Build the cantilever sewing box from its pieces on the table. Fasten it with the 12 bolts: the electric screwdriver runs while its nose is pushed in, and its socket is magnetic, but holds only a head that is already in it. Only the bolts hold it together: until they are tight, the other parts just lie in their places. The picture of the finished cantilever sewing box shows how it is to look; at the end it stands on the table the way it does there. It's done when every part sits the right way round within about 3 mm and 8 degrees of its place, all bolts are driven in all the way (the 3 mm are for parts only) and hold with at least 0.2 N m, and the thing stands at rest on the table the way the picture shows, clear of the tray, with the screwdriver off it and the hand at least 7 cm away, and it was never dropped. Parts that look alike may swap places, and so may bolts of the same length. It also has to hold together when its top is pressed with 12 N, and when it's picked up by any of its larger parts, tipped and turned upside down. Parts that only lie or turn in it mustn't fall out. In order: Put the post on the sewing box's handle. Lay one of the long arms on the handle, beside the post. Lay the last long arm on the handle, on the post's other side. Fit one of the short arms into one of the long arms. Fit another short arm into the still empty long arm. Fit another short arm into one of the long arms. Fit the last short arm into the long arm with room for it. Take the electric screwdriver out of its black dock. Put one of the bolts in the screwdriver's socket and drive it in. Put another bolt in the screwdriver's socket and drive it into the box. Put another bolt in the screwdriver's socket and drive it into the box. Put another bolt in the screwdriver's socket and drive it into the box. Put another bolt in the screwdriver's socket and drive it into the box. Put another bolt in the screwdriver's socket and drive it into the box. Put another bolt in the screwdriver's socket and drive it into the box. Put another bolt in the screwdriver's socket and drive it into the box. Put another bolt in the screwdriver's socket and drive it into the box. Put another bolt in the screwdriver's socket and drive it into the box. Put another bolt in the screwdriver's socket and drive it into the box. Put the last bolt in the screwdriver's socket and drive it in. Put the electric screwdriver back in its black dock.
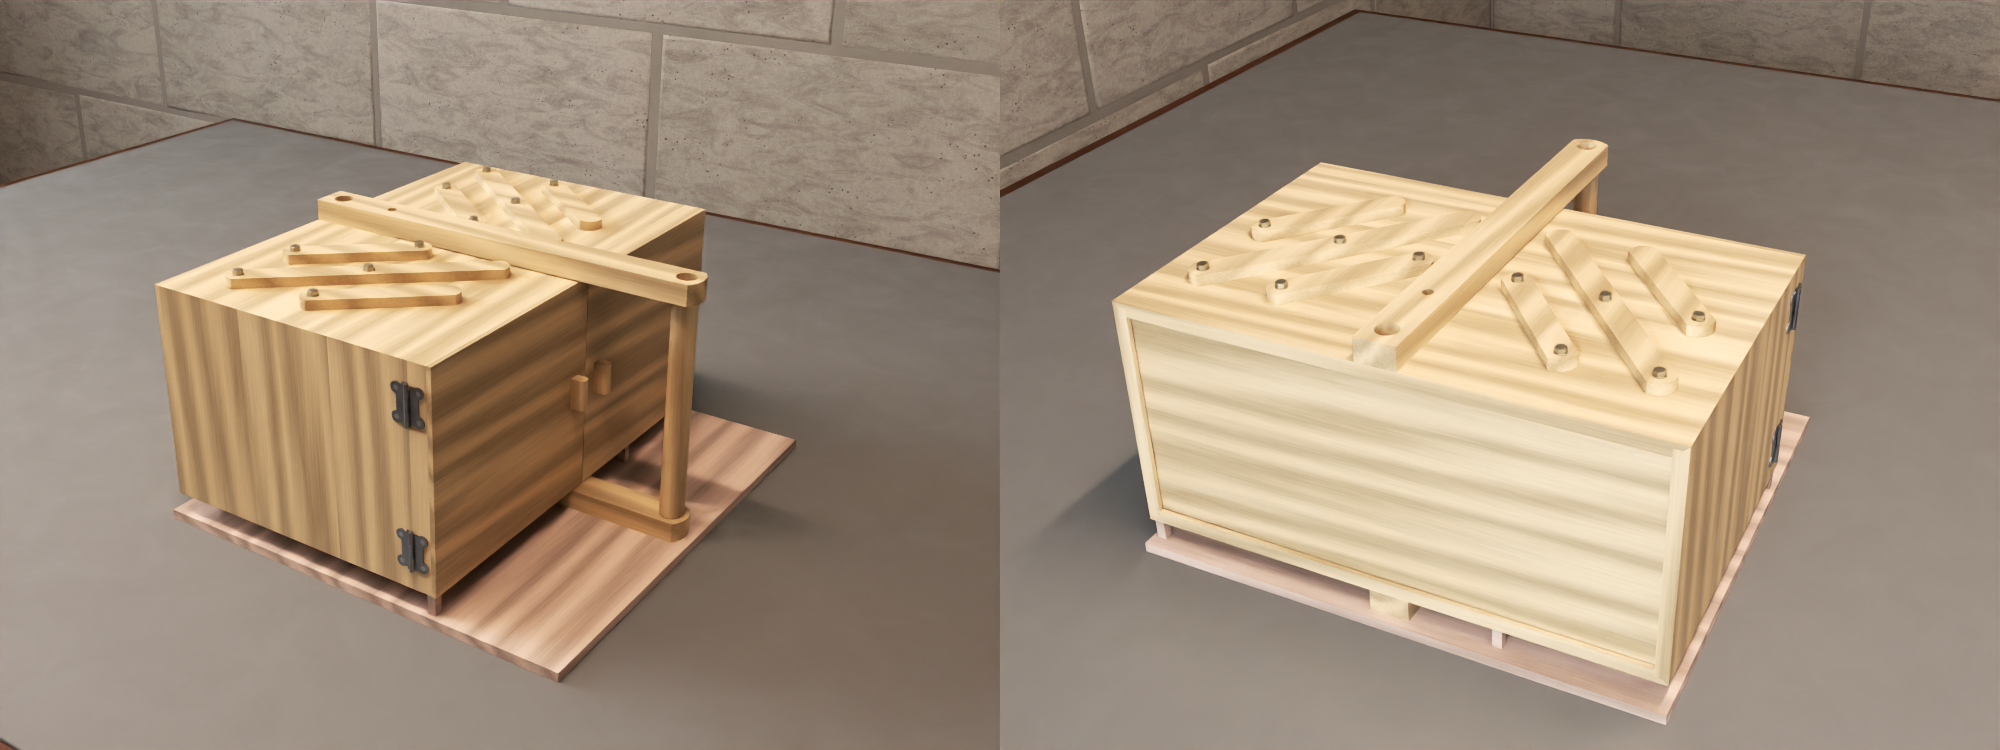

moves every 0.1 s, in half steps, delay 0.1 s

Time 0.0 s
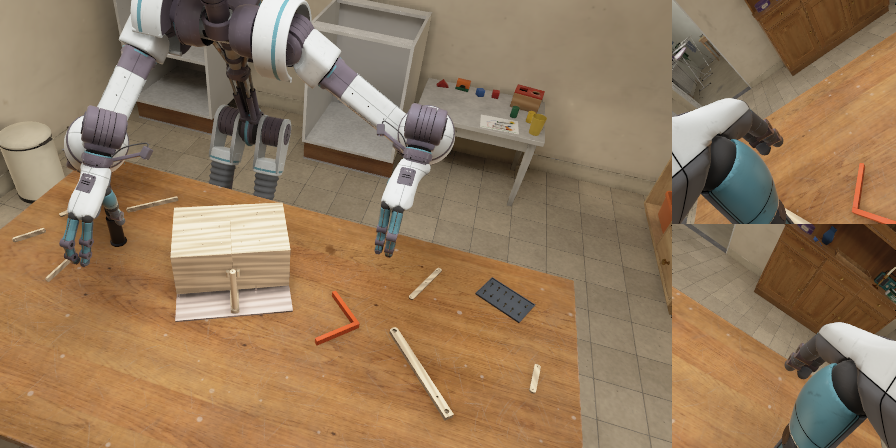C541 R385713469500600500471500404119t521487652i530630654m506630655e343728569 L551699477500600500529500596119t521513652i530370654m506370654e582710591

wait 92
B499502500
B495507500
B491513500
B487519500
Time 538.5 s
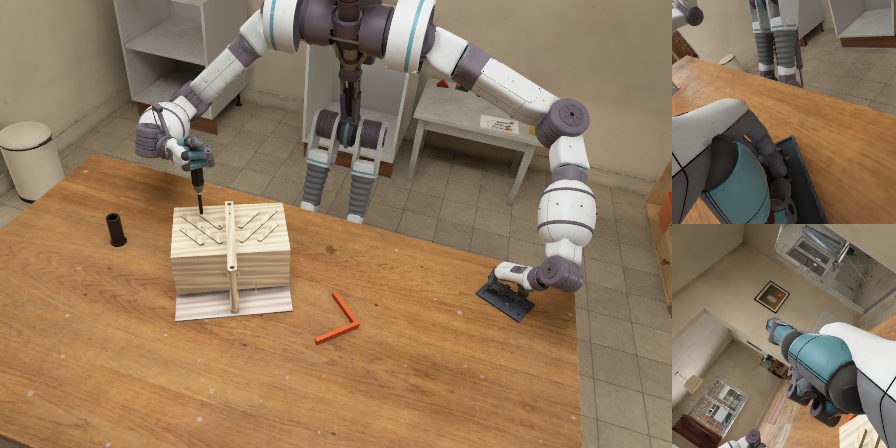C541 R446694535600494505505493400000t584617598i532549581m507544570e393732668 L651785510504599510574504433000t524453633i527430635m509445592e678677576

hold
L500506500t499498501i500503500
Lt500496500i501505500
hold
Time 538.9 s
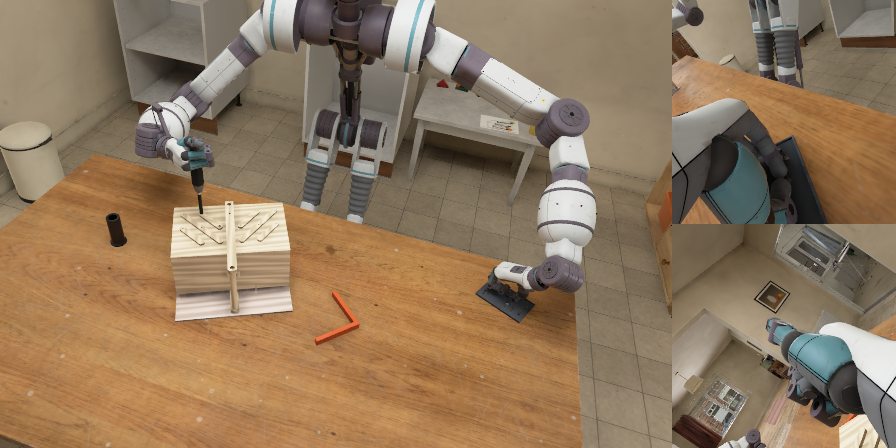C541 R446694535600494505505493400000t584617598i532549581m507544570e393733668 L651785510504599510574504433000t524453633i527431635m509445592e678677576

Lt500500501i500500501
Lt500500499i500501499
Lt500498499i500502499m500500496
L500504500
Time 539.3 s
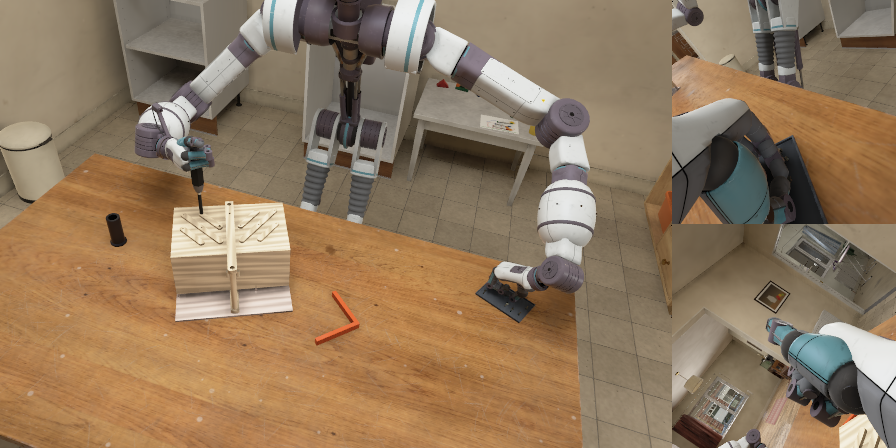C541 R446694535600494505505493400000t584617598i532549581m507544570e393733668 L651785510504599510574504433000t524451633i528434635m509445592e678677576

L500500500m500500496
L500496500m500500496
L500488500i500502499m500500496
L500482500m500500496
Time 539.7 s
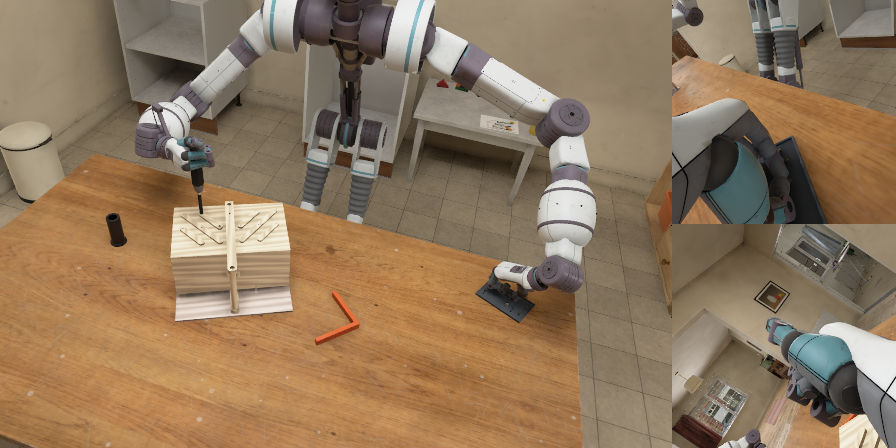C541 R446694535600494505505493400000t584617598i532549581m507544570e393733668 L651785510504599510574504433000t524450632i528434635m509445587e678677576

L500478500m500500497
L499482498
L499488498
Lm500500499
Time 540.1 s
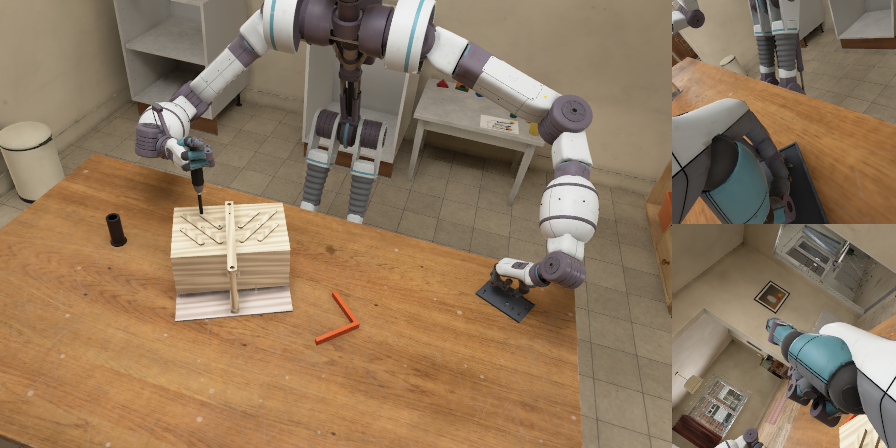C541 R446694535600494505505493400000t584617598i532549581m507544570e393732668 L651781510504599510574503433000t524450632i528434635m509445583e680674577

hold
hold
hold
hold
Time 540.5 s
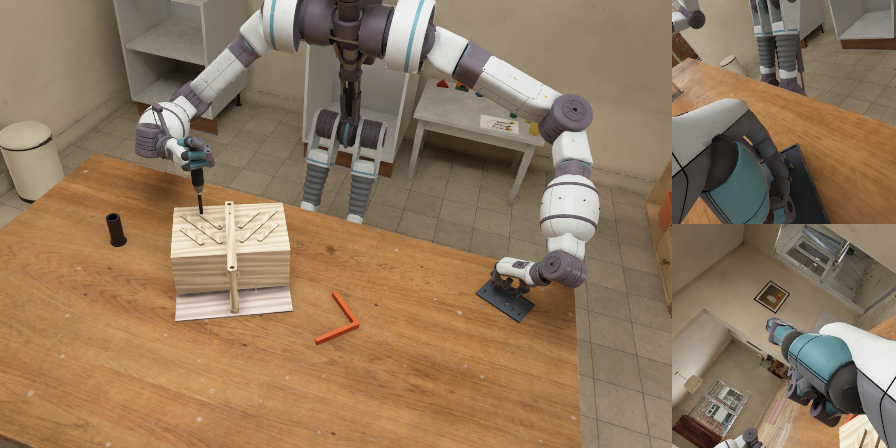C541 R446694535600494505505493400000t584617598i532549581m507544570e393732668 L651780510504599510574504433000t524450632i528434635m509445582e680674577

hold
hold
hold
hold
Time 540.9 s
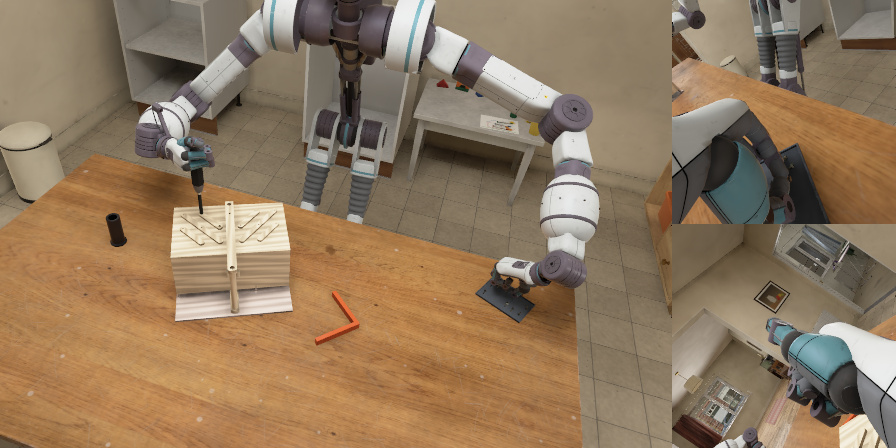C541 R446694535600494505505493400000t584617598i532549581m507544570e393732668 L651780510504599510574504433000t524450632i528434635m509445582e680674577

hold
R498502501 L497498497502500499500
R498498501e505498503 L492496494507496502500
R503490497 L481492491512492505500
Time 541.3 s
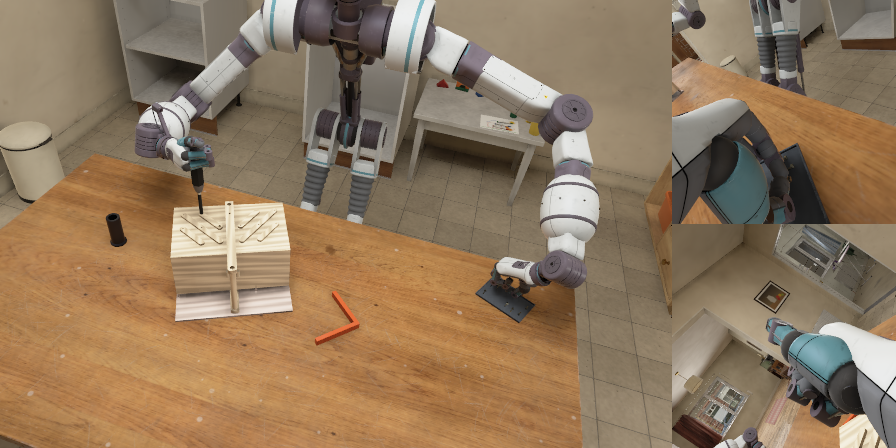C541 R446694535600494505505493400000t584617598i532549581m507544570e393732668 L651780510504599510574504433000t524450632i528434635m509445582e679674577

R510482493501498498500 L471488488517486507500
R528474489499494498500 L460486487523482508500
R546466486498490501500 L457478484526480511500
R568474477500488500500e500502446 L455478482529478512500
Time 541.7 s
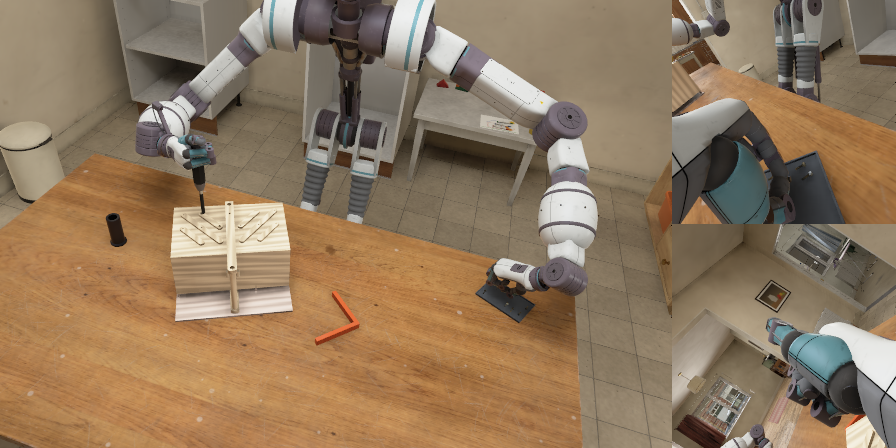C541 R448691534599492507507494400000t584617598i532549581m507544570e392732666 L645777508498598522580514441000t524450632i528434635m509445582e676679573

R582480468500486500500 L455480482529478512500
R594484467500482500500 L452480481529476512500
R598484466501482502500e516506416 L452478479529476514500e466530471
R603484466501482502500 L454476479531476513500
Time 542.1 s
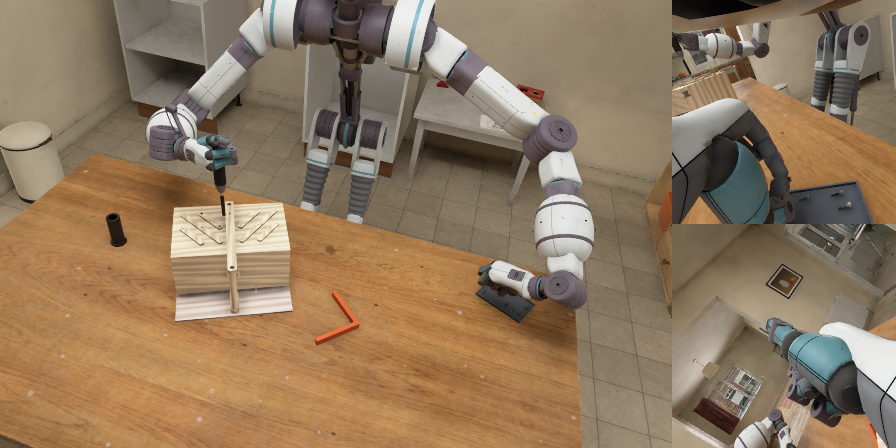C541 R464686529598491518518494402000t584617598i532549581m507544570e394733652 L635772505485591539586532459000t524450632i528434635m509445582e669687568

R601482467499484502500 L454476481531478512500
R601484467499484502500e529504412 L453478483529478512500
R600484465499482502500 L453480483529478512500
R603484466501482502500 L451482484529476514500
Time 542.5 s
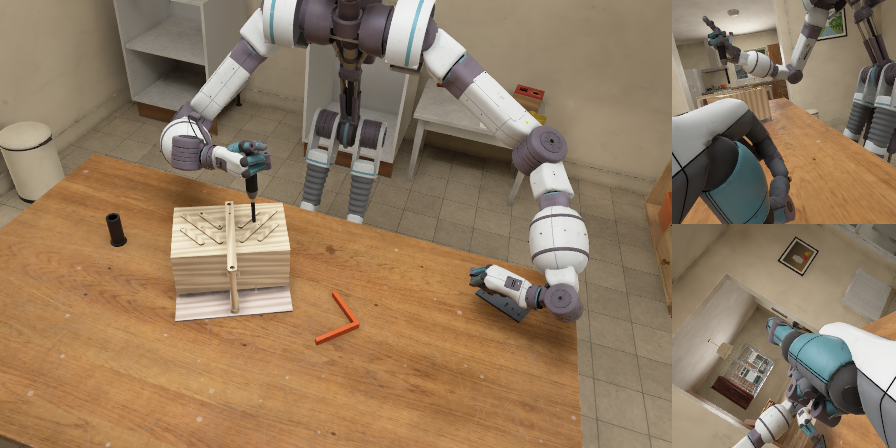C541 R485683523595491531530494405000t584617598i532549581m507544570e400735634 L625766501470579554587546482000t524450632i528434635m509445582e663693563

R603482466501484502500 L453482483529476514500
R603482466499484502500e544492411 L454480485529476512500
R603482466499482502500 L454478487529476512500
R603482468499482502500 L456480486529476512500
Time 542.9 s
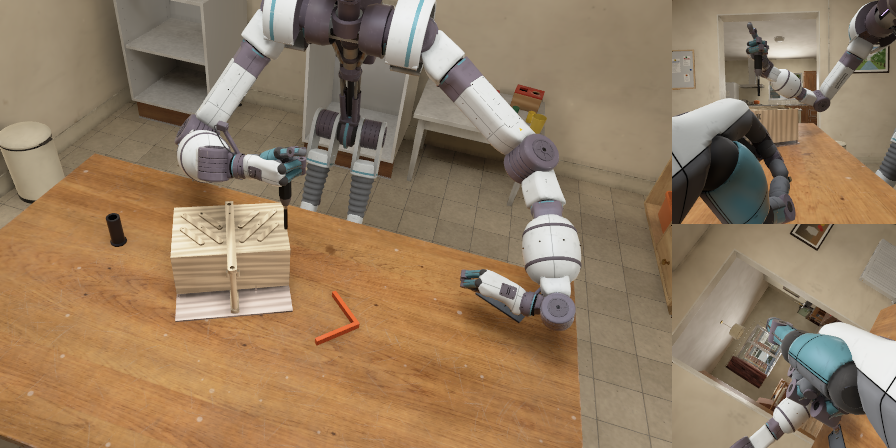C541 R506679516590491543543494410000t584617598i532549581m507544570e410735614 L614761498454563563584555506000t524450632i528434635m509445582e658698561

R604482470499484502500 L458480486529476514500
R603482468499484502500 L455480484529476514500e496530522
R601482469499484502500 L454480487529476514500e495542533
R599482470499482502500 L454480487529476512500e494548542
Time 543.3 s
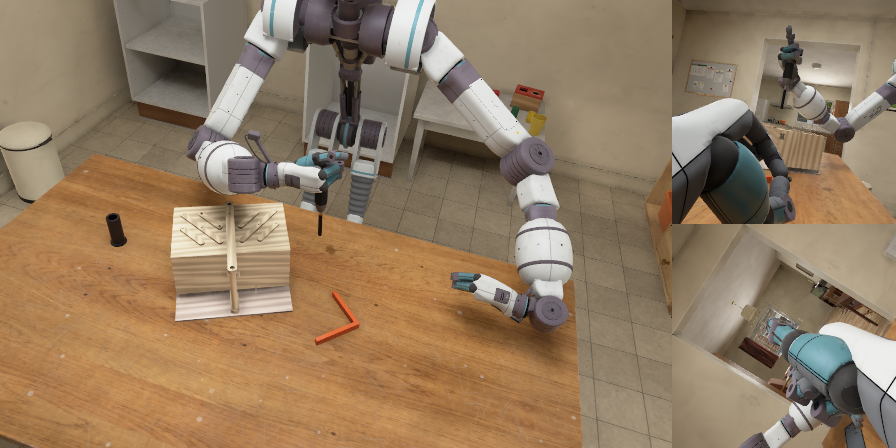C541 R527676510583491555555494417000t584617598i532549581m507544570e423733596 L605756495439545565576558531000t524450632i528434635m509445582e657703563

R601480469499482502500 L454478487527476513500e494550548
R603482468499484502500 L453480489527476513500e493552552
R603484468499484502500 L453482491529474514500e495554558
R598486470499484502500 L453480491529474514500e492556563
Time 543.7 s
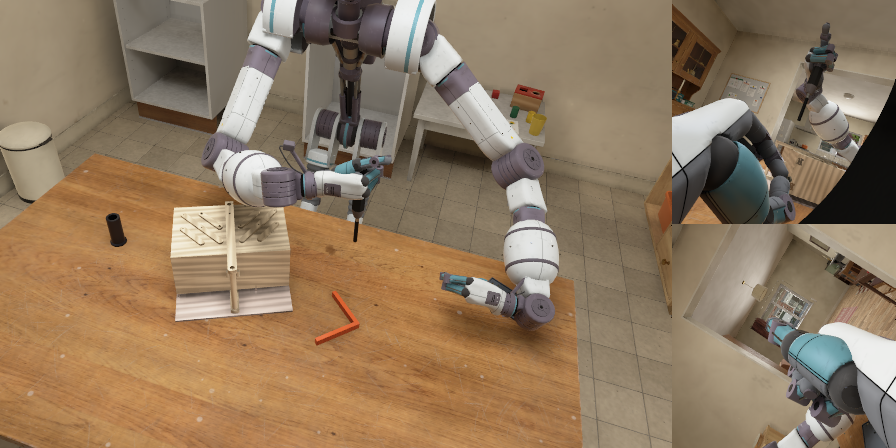C541 R547672504575491566566494425000t584617598i532549581m507544570e439727580 L594751491426526562564555554000t524450632i528434635m509445582e655713572

R590488472499486502500 L451480492529474514500e485560567
R573498478498488501500e554464456 L451480492529474514500e480562571
R552500484498492501500e524462463 L451478492529474512500e474562573
R529508491499496502500e501470477 L451478492529476512500e466564573
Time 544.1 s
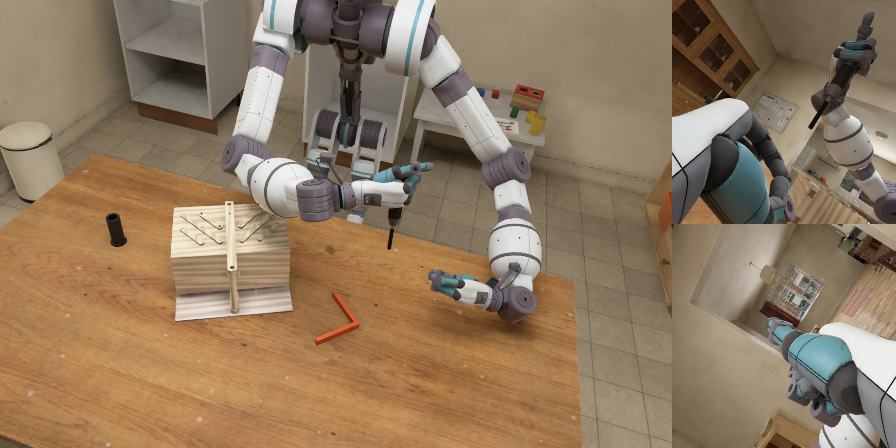C541 R566670499567491574574494433000t584617598i532549581m507544570e455719568 L584746489415506552548546574000t524450632i528434635m509445582e652724584

R511506496e490480488 L449478491529476512500e457564572
R502504499e488490495 L449478491529474512500e451564573
L451478492529474512500e446564575
R498500501 L451478492529474514500e439562573
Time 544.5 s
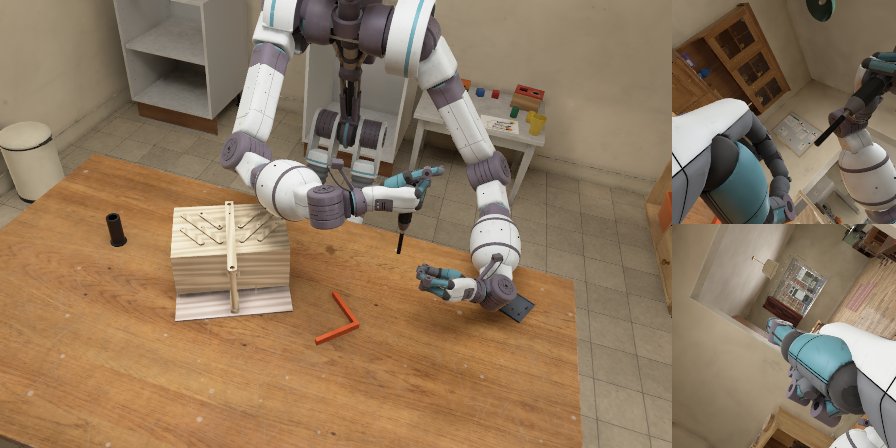C541 R569672497565491575575494434000t584617598i532549581m507544570e455715564 L574741486408490537532533589000t524450632i528435635m509445582e644737598

L450476492529474514500e442552570
L450474492529476512500
R500500500498500501500 L452472494526478511500
L461474495521480508500
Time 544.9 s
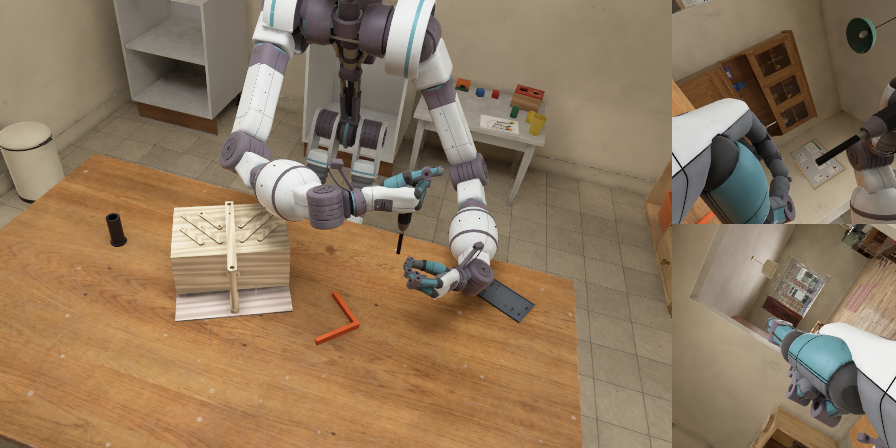C541 R569672497565492575575494434000t584617598i532549581m507544570e455715565 L564735483405475517514515598000t524450632i528435635m509445582e634747610

L470476497516484505500
L481482500509490503500
L490486501
L498492501
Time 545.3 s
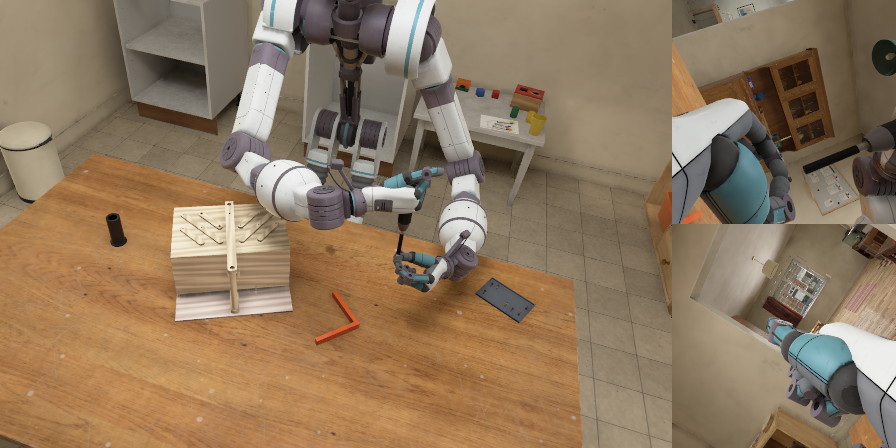C541 R569672497565492575575494434000t584617598i532549581m507544570e455715565 L558730482405470504503503600000t524450632i528435635m509445582e634748616

L500496500
hold
hold
hold
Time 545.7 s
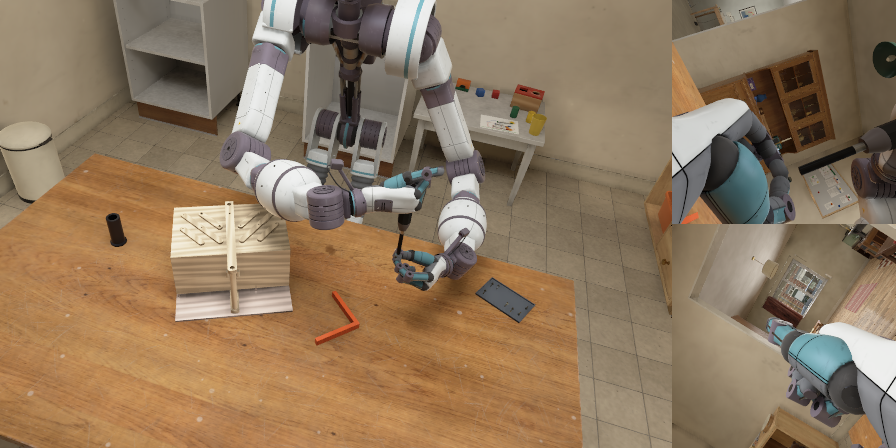C541 R569672497565492575575494434000t584617598i532549581m507544570e455715565 L557729482405470504503503600000t524450632i528435635m509445582e634748616

hold
hold
Lt501497499
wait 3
R496504501
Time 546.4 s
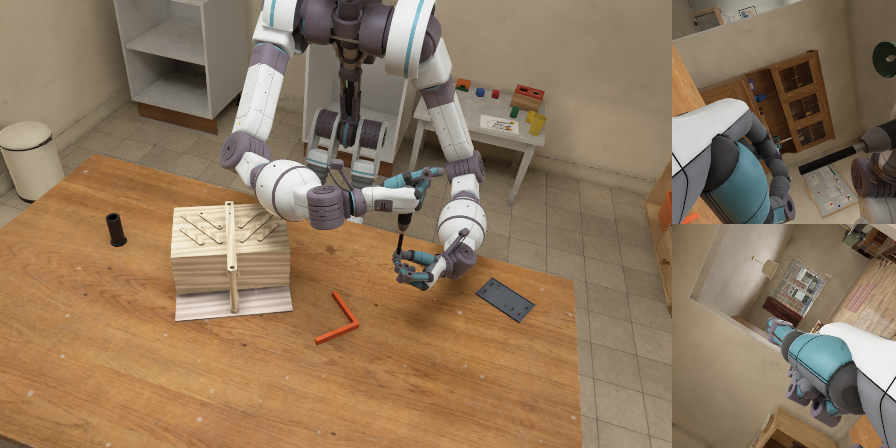C541 R569672497565492575575494434000t584617598i532549581m507544570e455715565 L557729482405470504503503600000t524450633i528435635m509445582e634748616

R492514500499500502500
R492516500501500504500
R496510501
R501504502
